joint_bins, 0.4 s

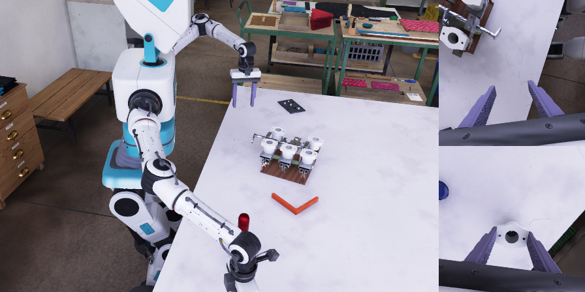R joints 70 80 -85 42 99 -77 -52, 336 -743 60, 0 0 -100, 21 -98 0, 63. L joints 116 47 -113 106 -74 82 -28, 442 223 202, -1 0 -100, -99 -12 1, 72. Torso joints 340. Base. Camera 218 -1396 1041, 6 83 -55, 100 -6 2

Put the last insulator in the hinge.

148 133 148 123 140 90 154 106 128 128 128 128 128 128 128 144 128 128 128 128
